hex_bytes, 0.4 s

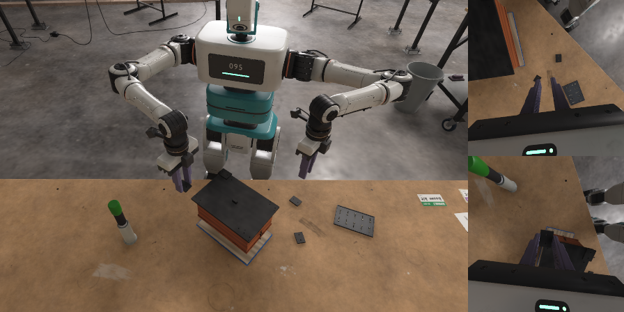R -151 759 594, 0 100 1, 56 -1 83, 31. L 250 729 629, 0 100 0, 64 0 77, 24. Base. Camera 1767, 1 72 69, 100 -2 0

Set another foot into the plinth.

6428B897E8067FF8ECD63800800800800800800CF5800800800
